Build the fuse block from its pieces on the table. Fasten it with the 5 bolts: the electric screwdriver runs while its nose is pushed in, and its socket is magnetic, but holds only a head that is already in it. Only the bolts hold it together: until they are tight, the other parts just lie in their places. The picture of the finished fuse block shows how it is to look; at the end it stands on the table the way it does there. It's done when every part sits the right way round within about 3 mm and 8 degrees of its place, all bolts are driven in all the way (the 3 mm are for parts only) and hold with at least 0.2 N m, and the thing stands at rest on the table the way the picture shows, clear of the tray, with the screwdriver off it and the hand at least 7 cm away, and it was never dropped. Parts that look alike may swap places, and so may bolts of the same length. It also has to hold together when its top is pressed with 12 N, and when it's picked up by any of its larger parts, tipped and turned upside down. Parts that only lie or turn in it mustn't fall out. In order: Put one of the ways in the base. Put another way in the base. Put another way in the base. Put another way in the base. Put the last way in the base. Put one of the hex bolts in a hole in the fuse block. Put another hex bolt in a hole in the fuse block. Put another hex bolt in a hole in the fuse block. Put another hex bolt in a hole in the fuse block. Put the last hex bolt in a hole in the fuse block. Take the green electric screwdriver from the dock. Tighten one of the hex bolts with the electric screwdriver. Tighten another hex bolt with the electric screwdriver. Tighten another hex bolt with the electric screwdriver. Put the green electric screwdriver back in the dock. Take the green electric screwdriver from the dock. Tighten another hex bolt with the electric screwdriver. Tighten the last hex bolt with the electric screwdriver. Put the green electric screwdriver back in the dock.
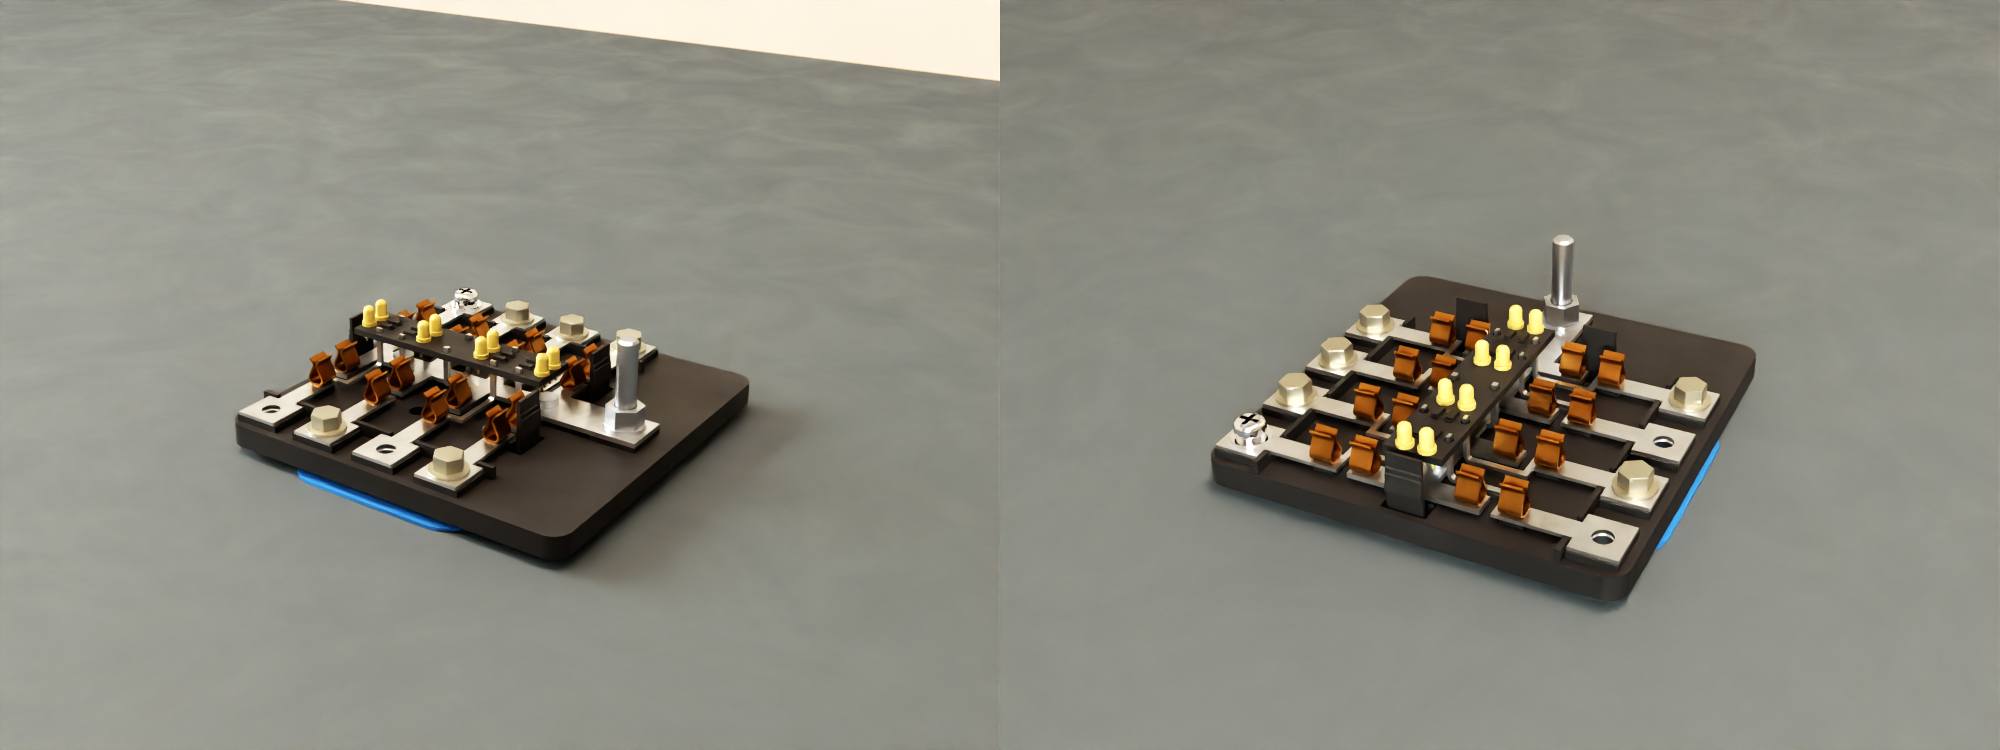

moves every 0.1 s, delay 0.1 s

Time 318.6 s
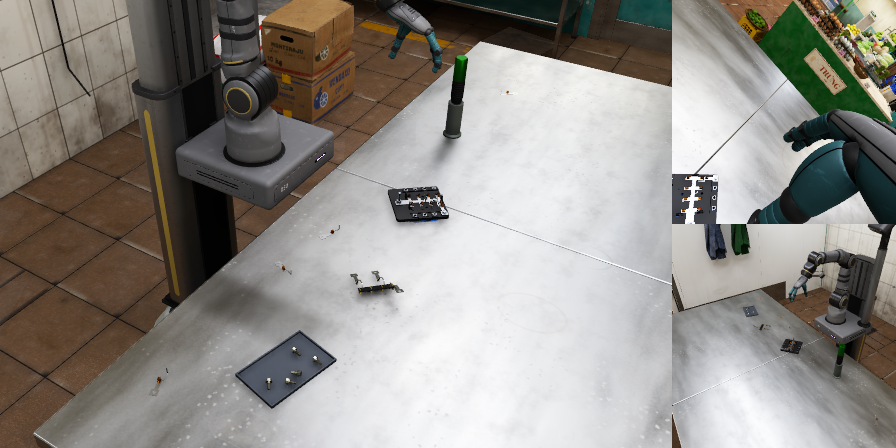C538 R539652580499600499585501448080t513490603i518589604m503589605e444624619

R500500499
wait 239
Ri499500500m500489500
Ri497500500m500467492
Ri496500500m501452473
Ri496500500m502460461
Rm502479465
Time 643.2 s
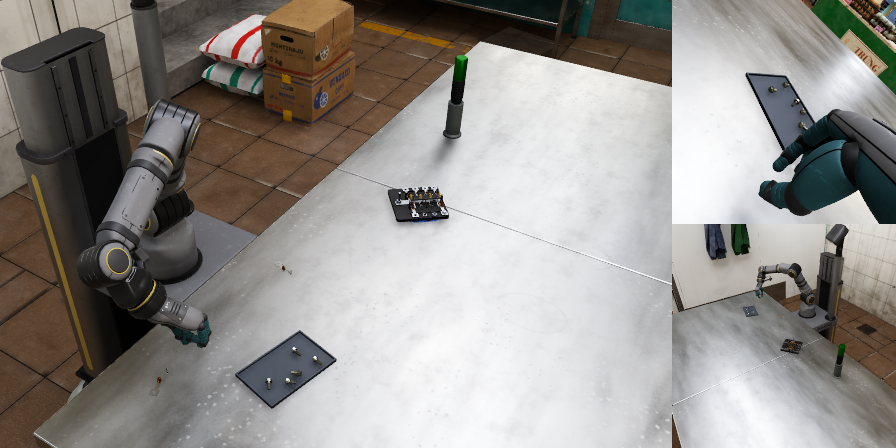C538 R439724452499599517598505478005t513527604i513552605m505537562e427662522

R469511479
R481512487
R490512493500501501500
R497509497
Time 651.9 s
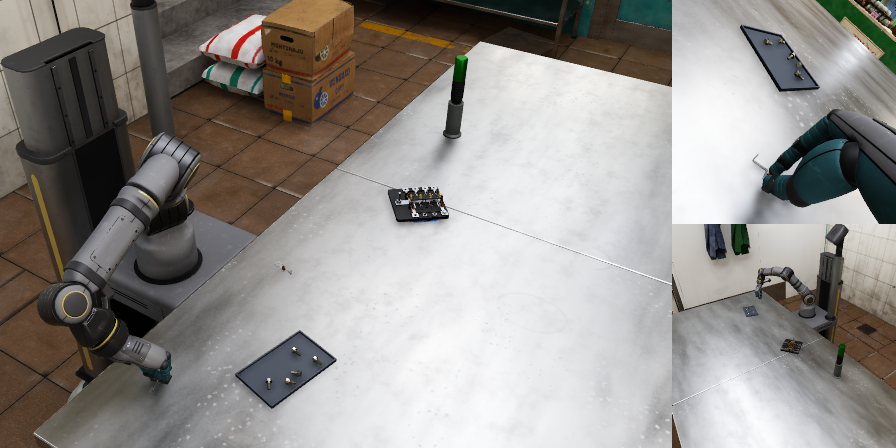C538 R428732444499598518597506476000t513532604i514546606m505537559e427669510

R523471520503497509500m500500501
R537478532505496515500t500502499i500497499
R547486541506494519500e516484542
R551490546507494521500
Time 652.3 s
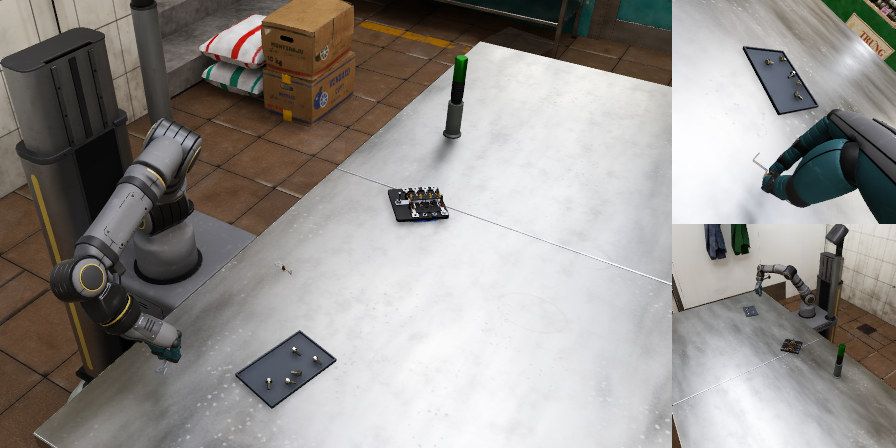C538 R435724451488597521596517479000t513532604i514546606m505537559e430664521

R553492547506494521500
R554492547505494521500i500498499
R554493548503494520500e510496534
R554494548500494519500
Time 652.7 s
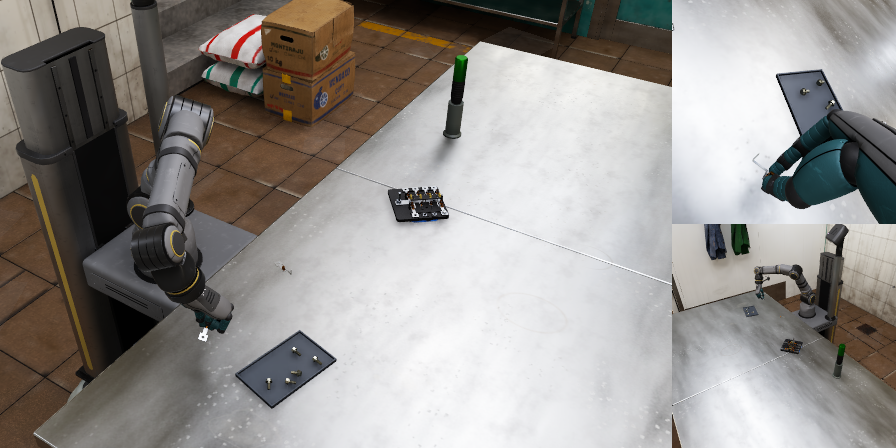C538 R451721466464590525591540487000t513532604i514546606m505537559e433661533

R554496549497494518500t500502500
R554497549493494516500
R554499550490494514500e508501533
R553500551488493513500
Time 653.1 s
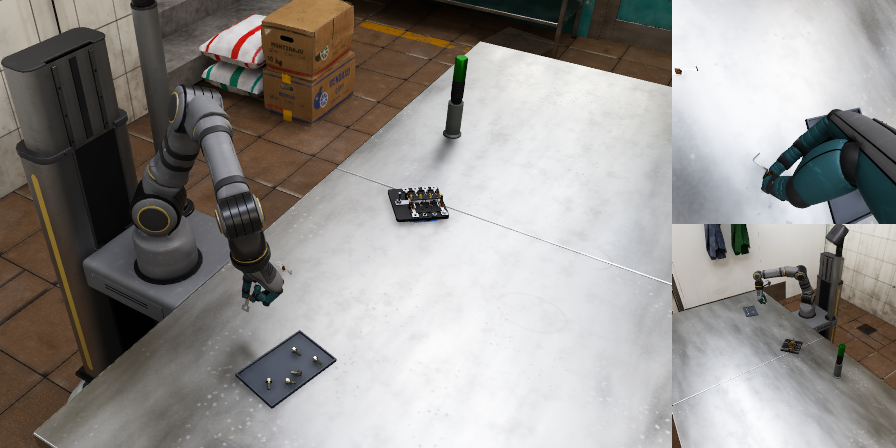C538 R466720480447582520583555490000t513532604i514546605m505537560e435661541

R552501551487493511500
R551501551486493510500
R551500551486493506500
R552500550485493504500e515513532
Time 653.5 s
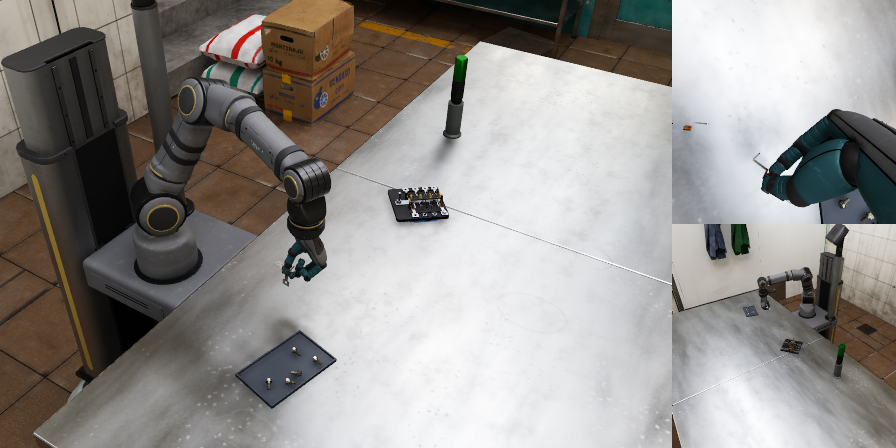C538 R484720498434575502575565487000t513532605i514546605m505537560e439663554

R551499550484492500500
R550499550484492497500
R549499551483491494500
R549500551483491493500e508517532
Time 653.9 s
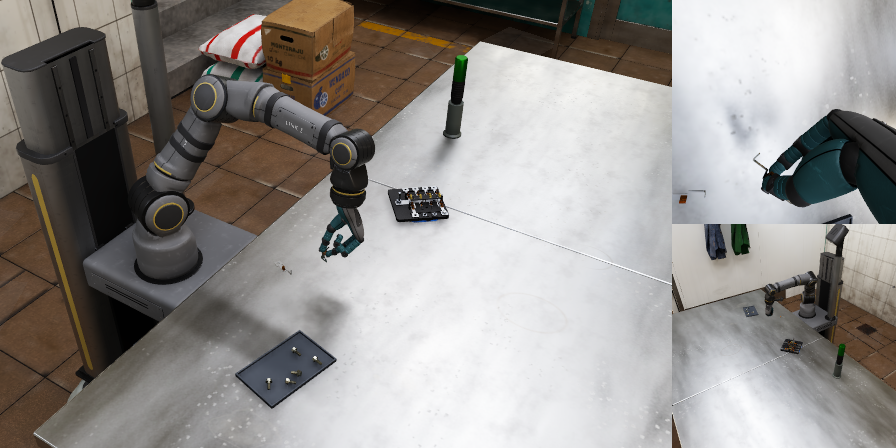C538 R501719514435574483576563482000t513532605i514546605m505537560e443667564

R550500551484491491500
R549501551485491489500
R548502550487490487500
R547502549489489485500
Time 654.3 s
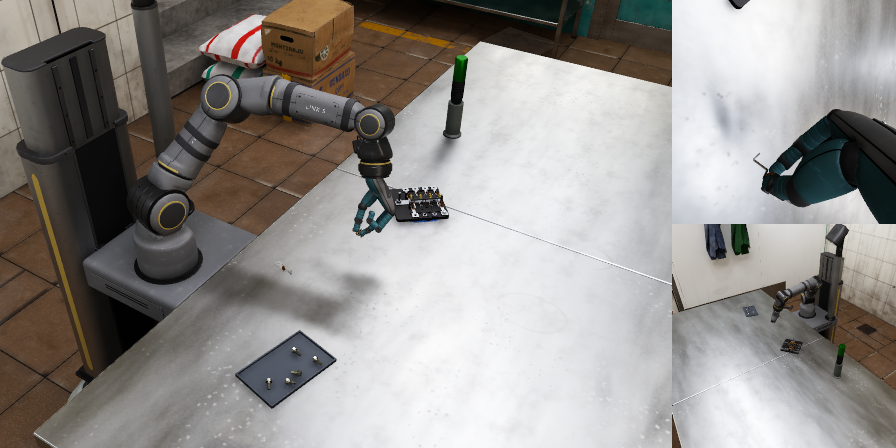C538 R515719529443575465582553479000t513532605i514546605m505537560e445672571

R546503548491488483500
R546503547493488481500e502517521
R546504546495488480500
R546504545496487479500
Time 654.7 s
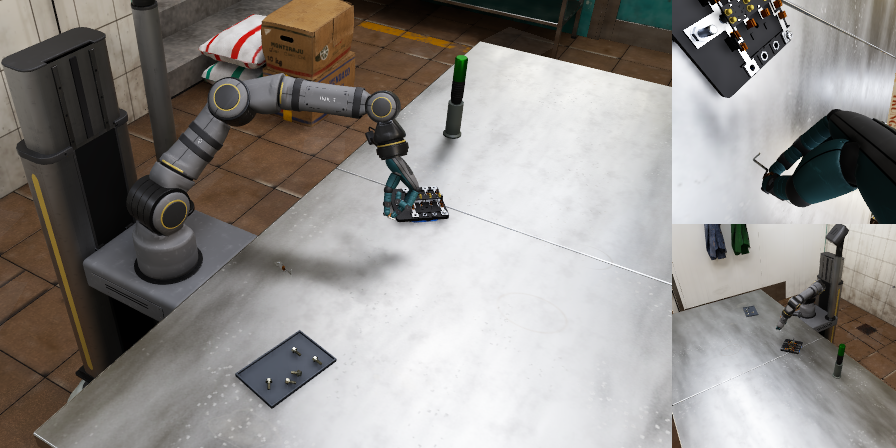C538 R533720546465579449594532486000t513532605i514546605m505537560e446679580

R543504543497487479500
R540505541498487480500
R534506535498490483500
R527507527499492486500
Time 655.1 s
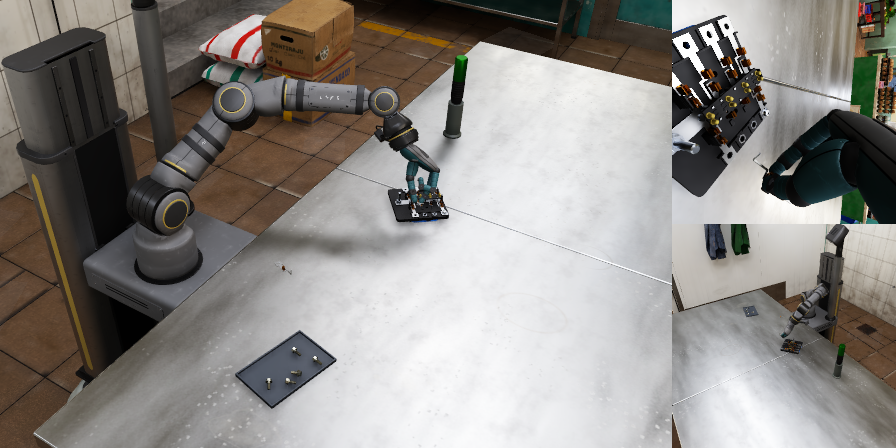C538 R546722559488582443599513497000t513532605i514546605m505537560e447682584

R518508517499494491500t500503499
R510509508500496494500
R504508503
hold
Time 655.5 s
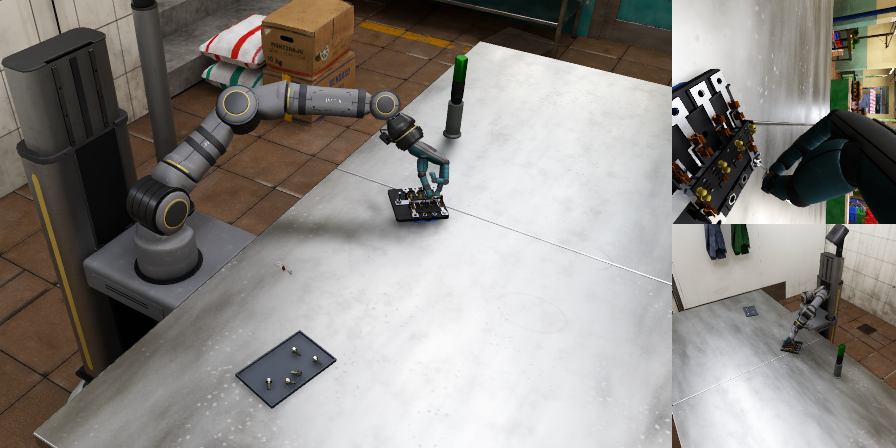C538 R554725567503581442600500505000t513532604i514546605m505537560e447686587

R500502499
hold
hold
hold
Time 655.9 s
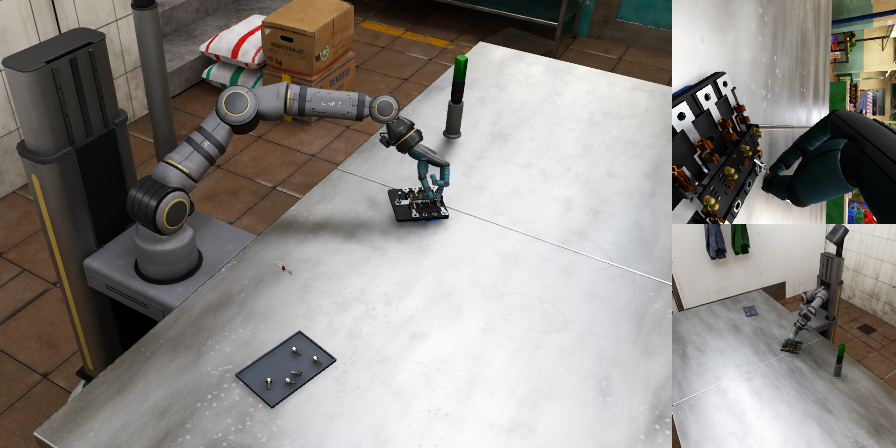C538 R554726567504582442600499506000t513532604i514546605m505537560e447686587

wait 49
R499501500499500500500
R499503500497499499500
R499505500496498498500
R499506499496497497500
R499507498497498497500
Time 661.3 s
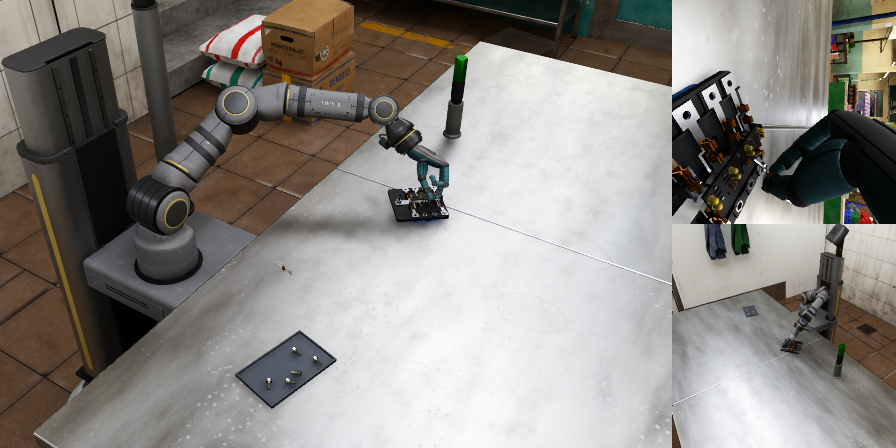C538 R554726567505580440600499507000t513532604i514546605m505537560e447686588

R499507499497498498500
hold
hold
R500501501501500500500
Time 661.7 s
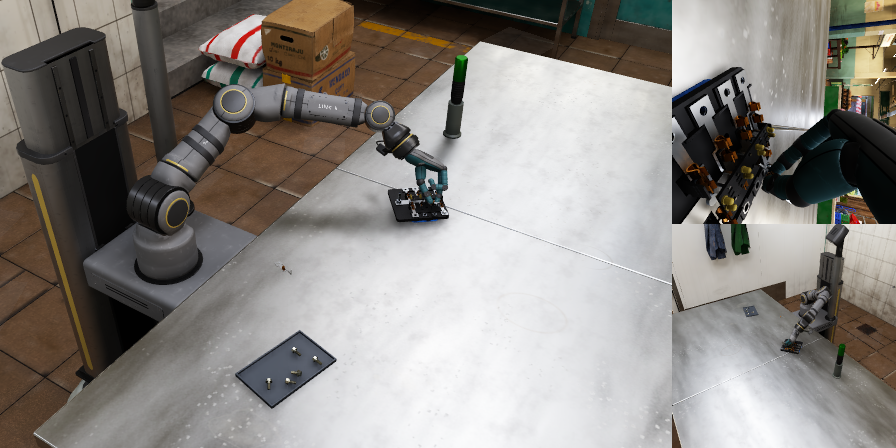C538 R554729567509578438600496509000t513532604i514546605m505537560e445687590

R499500502502500500500
R499500503504500500500
R499499502505500500500
R500499501506500501500
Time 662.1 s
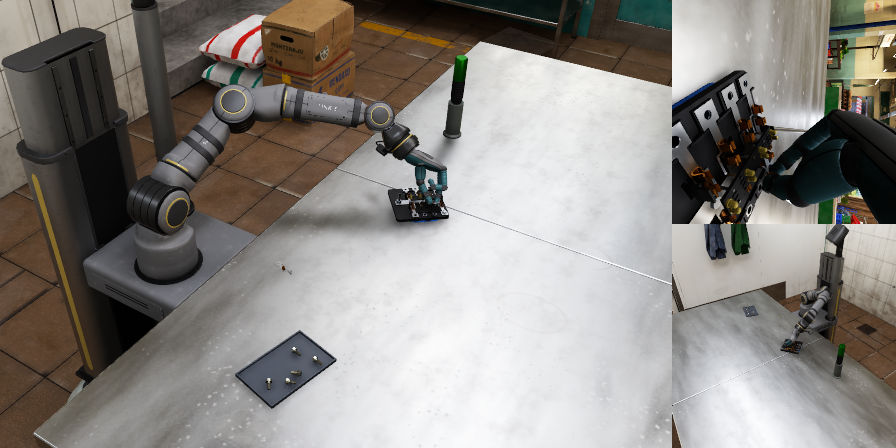C538 R554729568509579439600496509000t513532604i514546605m505537560e445686590

R500499500507500501500
R500499499510500501500
R500500497513500501500
R501500495516500502500
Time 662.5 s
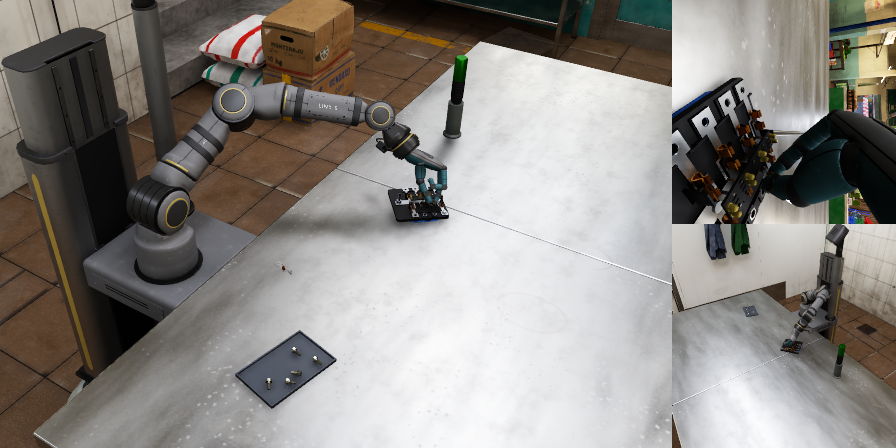C538 R554729569508583445600496509000t513532604i514546605m505537560e445685588

R501501495519500503500e505486481
R501501494521500503500
R500501494522500503500
R500501494521500503500
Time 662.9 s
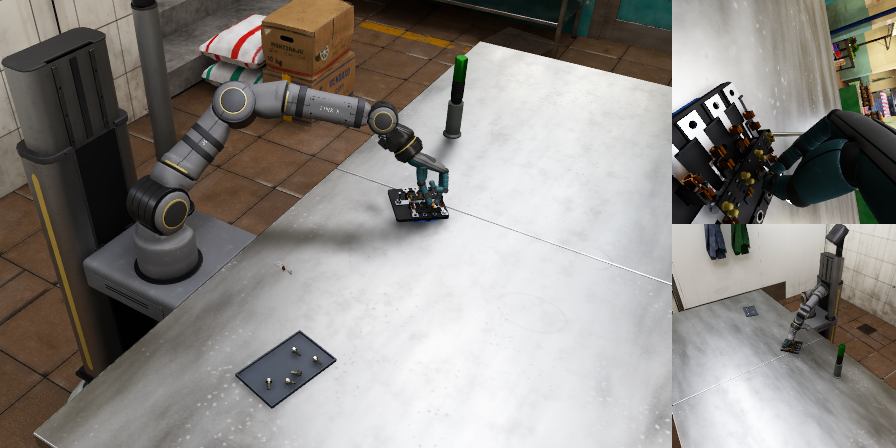C538 R554730568505593465600498508000t513532604i514546605m505537560e447679580

R500501495520500502500
R500501496517500502500
R500501496514500501500t500501500i500498500
R500501497511500501500
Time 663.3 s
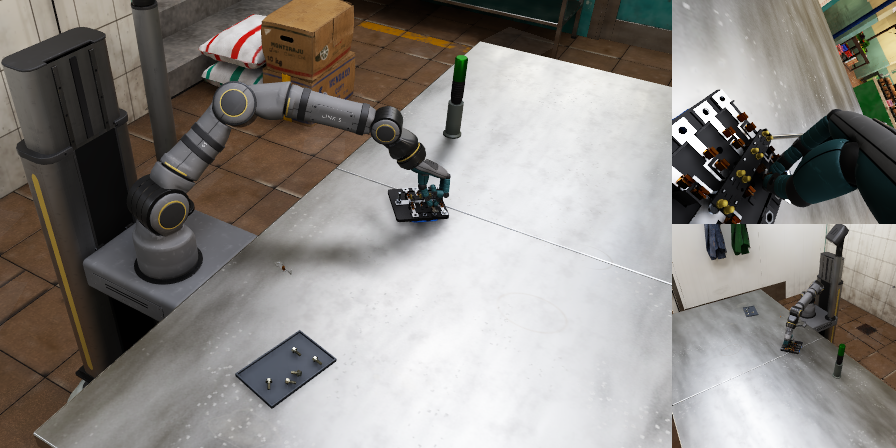C538 R554731567503599484600499508000t513533604i514545605m505537560e448676574

R500500498508500501500
hold
Rt500501500
hold
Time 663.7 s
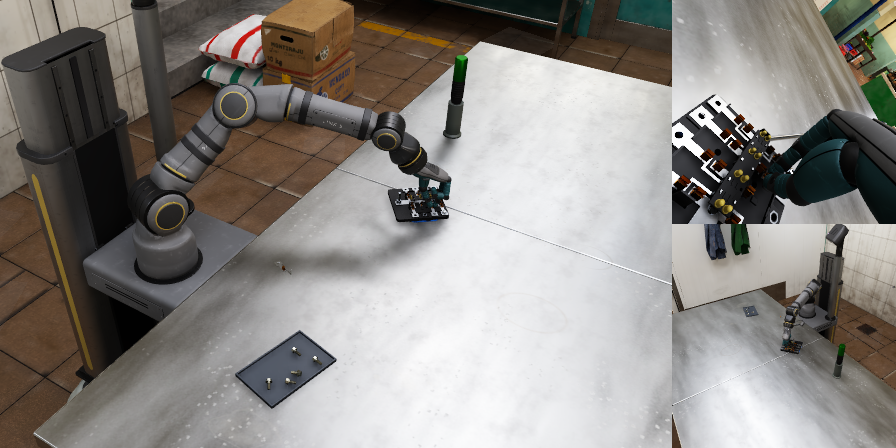C538 R554731567501600494600499507000t513533604i514544605m505537560e449675571

hold
Ri500498499
R500500499
hold
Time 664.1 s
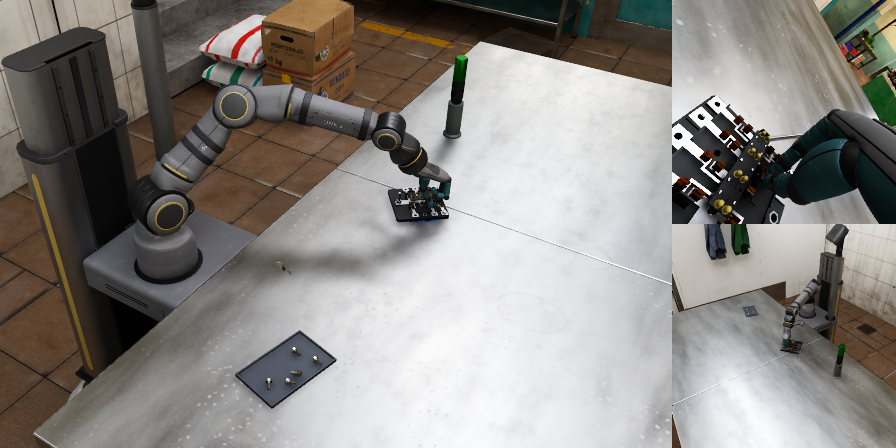C538 R554731567501600494600499507000t513533604i514544605m505537560e449675571

Rt500502499i500499500
hold
hold
Rt500501500
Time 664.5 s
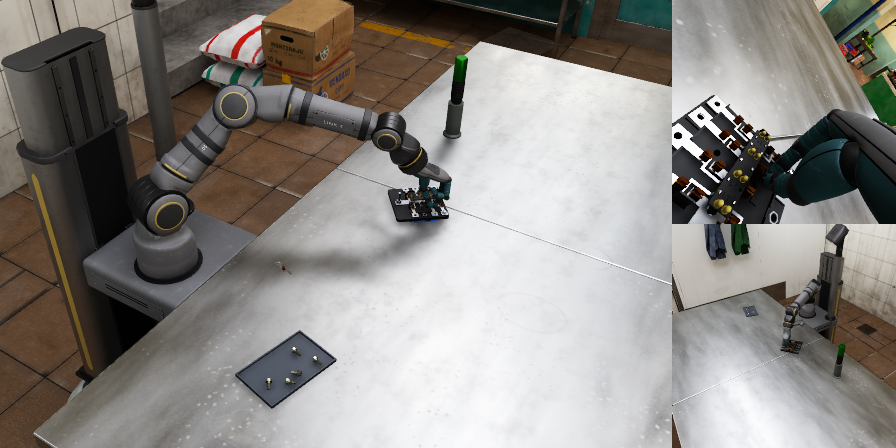C538 R554731567501600494600499507000t513534604i514544605m505537560e449675571

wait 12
Rt500501500
hold
hold
hold
hold
hold
hold
hold
hold
hold
hold
Rt500502500
hold
Rt500502499
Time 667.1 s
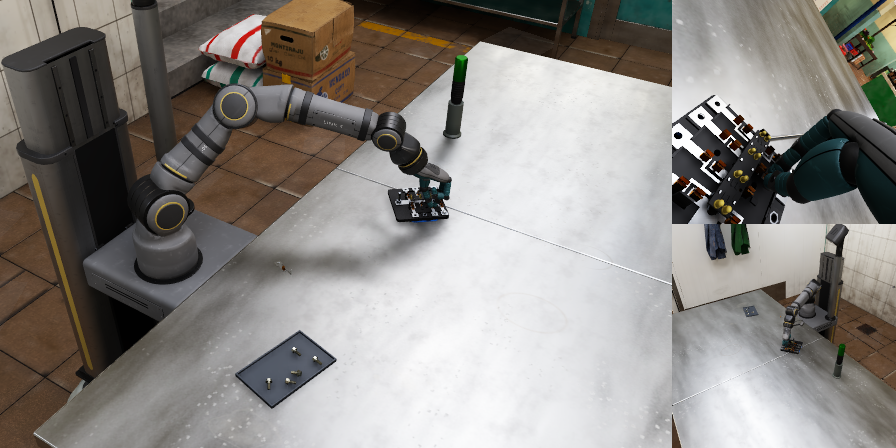C538 R554731567501600494600499507000t513535605i514544605m505537560e449675571

Ri500498500
hold
hold
hold
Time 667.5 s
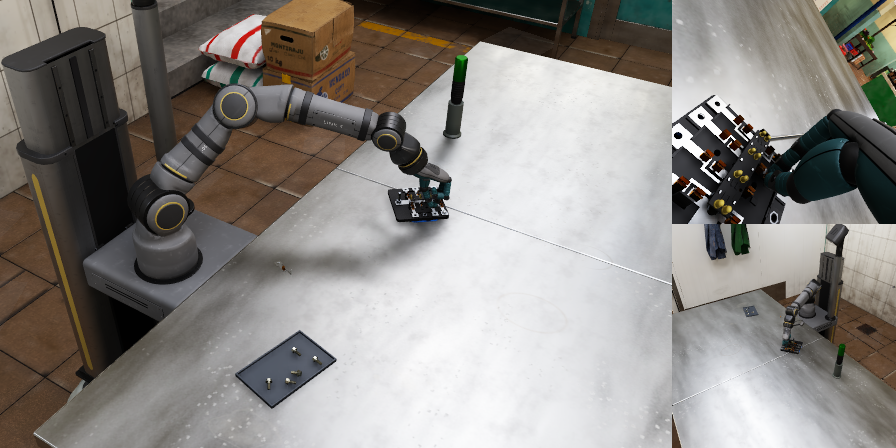C538 R554731567501600494600499507000t513535604i514544606m505537560e449675571

hold
hold
hold
hold
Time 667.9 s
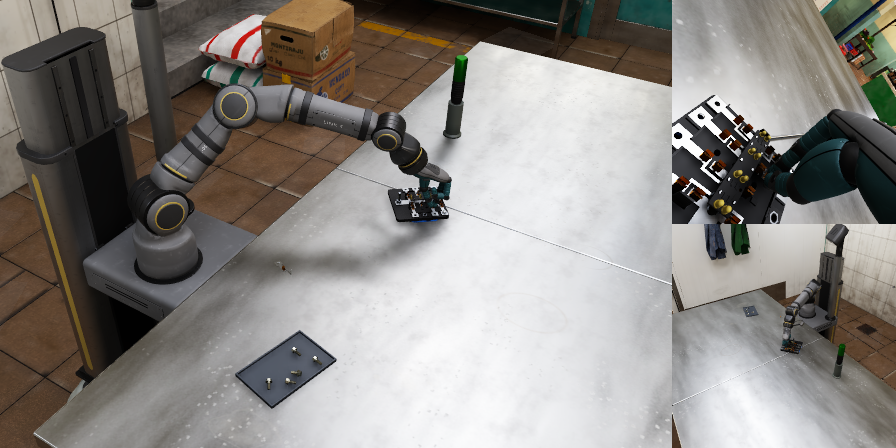C538 R554731567501600494600499507000t513535604i514543606m505537560e449675571

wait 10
Rt500501500i500499500
Rt500499500i500501500
hold
Rt500498500i500502500
Rt500497500i499504501
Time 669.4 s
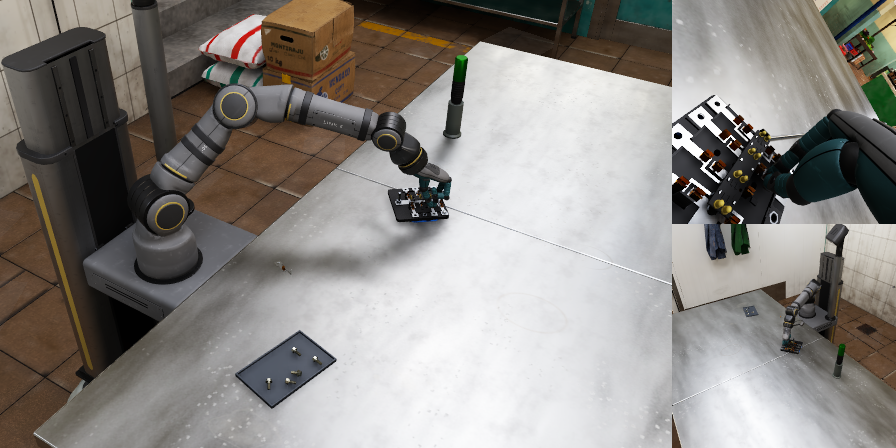C538 R554731567501600494600499507000t513533604i514542605m505537560e449675571

Rt500496500i499506501
Rt500497500i499507500
Rt500499500i499507500
Ri500504499m500500502
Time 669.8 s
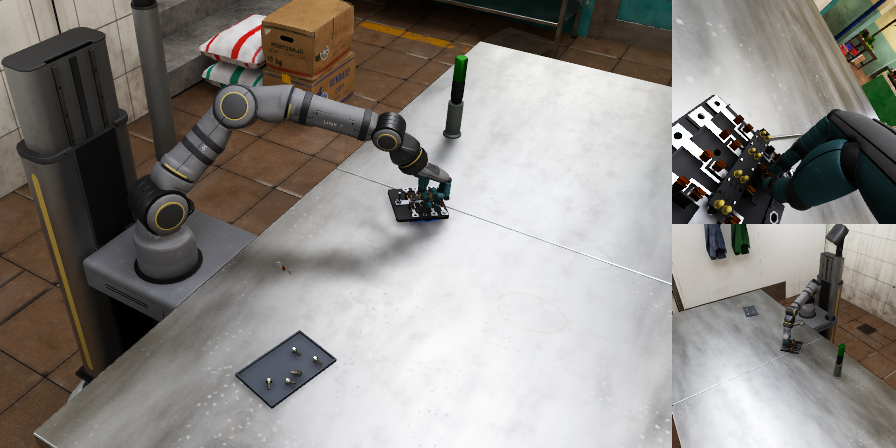C538 R554731567501600494600499507000t513530604i513547606m505537560e449675571

Ri500502500
hold
Rm500500501
hold
hold
Rt500499500
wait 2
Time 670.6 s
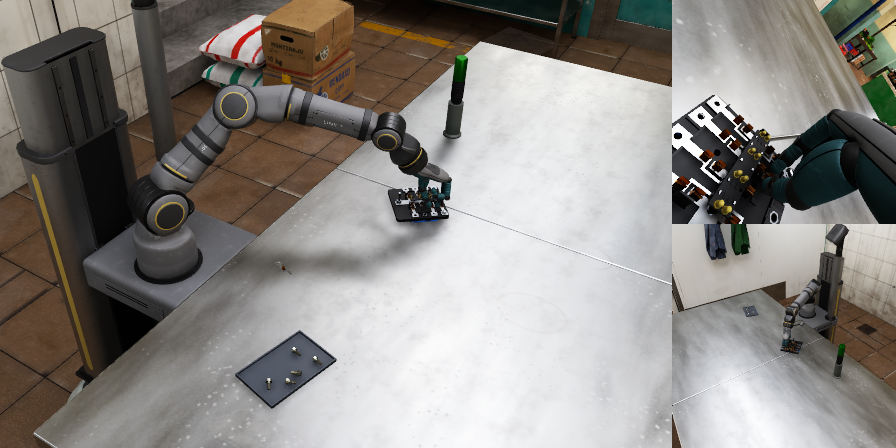C538 R554731567501600494600499507001t513529604i513549606m505537562e449675571

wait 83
R499497499
R499492499
R499485499
R499479499
R499476499
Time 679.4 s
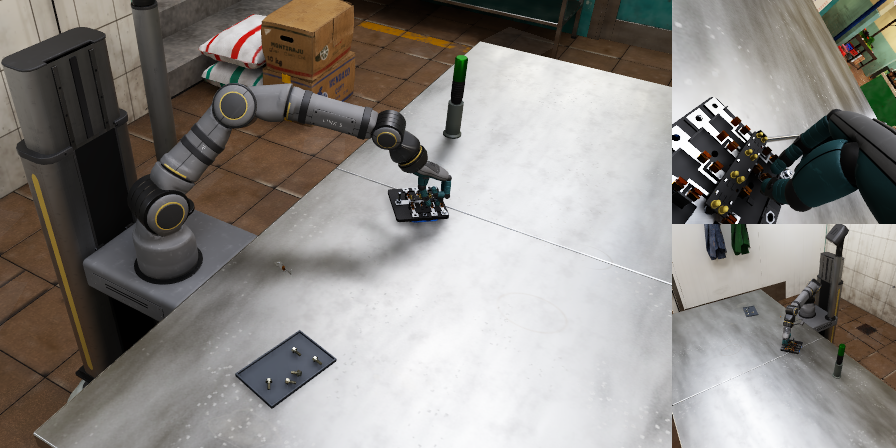C538 R554729567501600494600499507001t513529604i513549606m505537562e449674570

R500475499
R500478499
R500483499
R500489499
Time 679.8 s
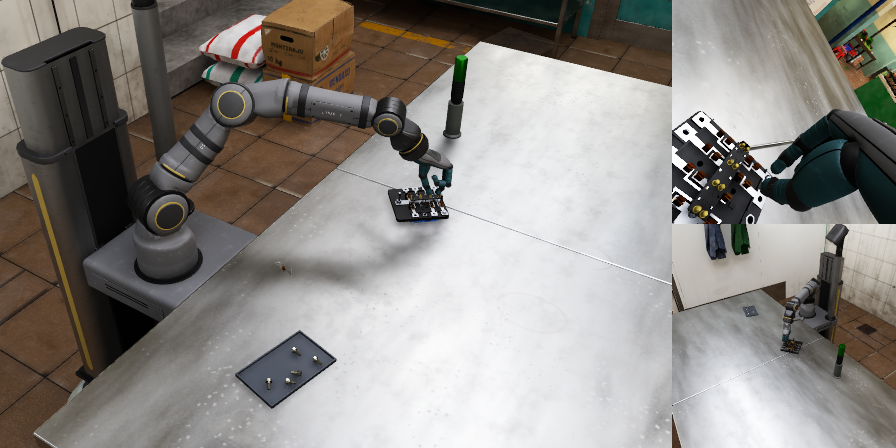C538 R554721567501600494600499507001t513529604i513549606m505537562e449673569

hold
R500497499
hold
hold
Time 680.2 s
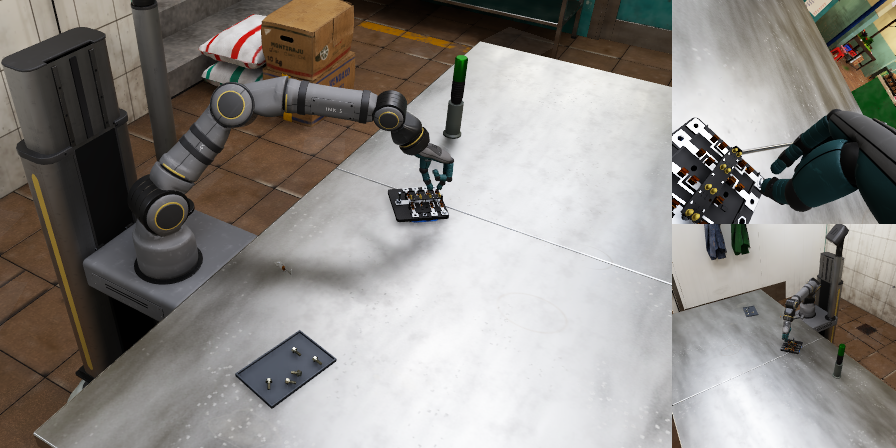C538 R554719567501600494600499507001t513529604i513549606m505537562e449673569

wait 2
R499499499501501500500
R498501497502503501500
R494503493505507503500
R489506488508512507500
R483508483512518510500e498494490
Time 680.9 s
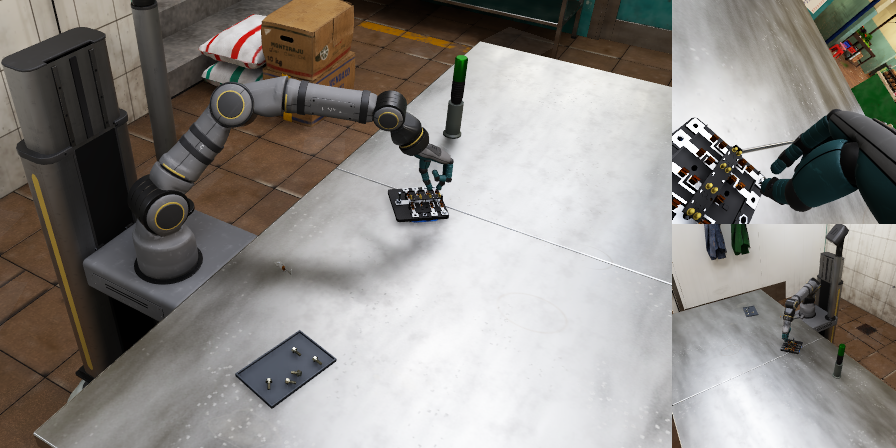C538 R554719566500600496600500505001t513529604i513549606m505537562e448673569

R478510479514524513500e496491486
R472512475517530515500e494488482
R466512473518536517500e492487481
R461513472518541519500e489486479
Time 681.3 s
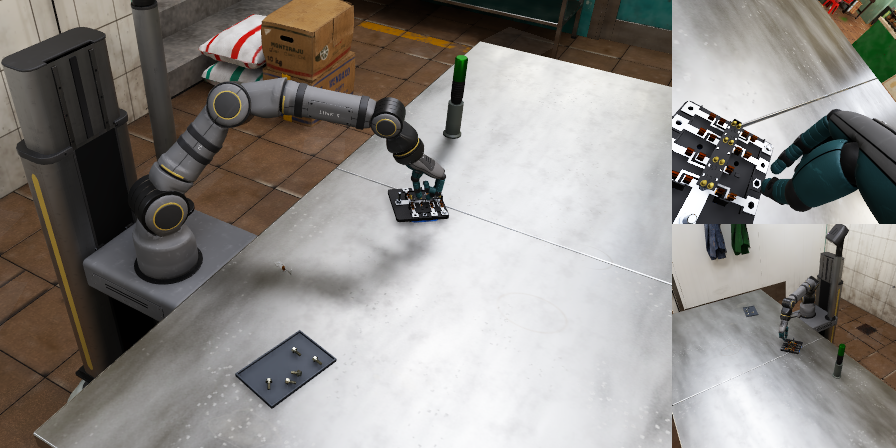C538 R545723560487598515596517478001t513529604i513549606m505537562e447670564

R456512472517546521500e487486478
R451510471515550522500e485485477
R447508471512553523500e482485478
R444506471508555523500e479485478
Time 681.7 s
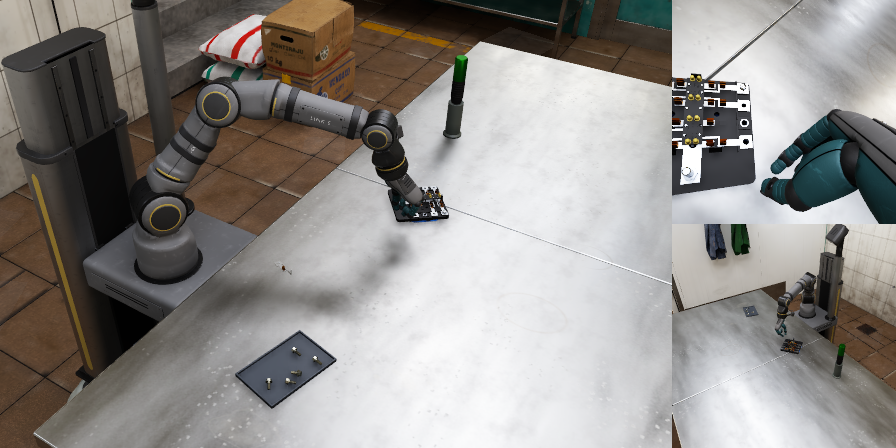C538 R533727553480590539573541444001t513529604i513549606m505537562e443666558

R442504470503556522500e477485480
R441502470497557521500e475486481
R440499469491556519500
R440497469486555517500e473488486
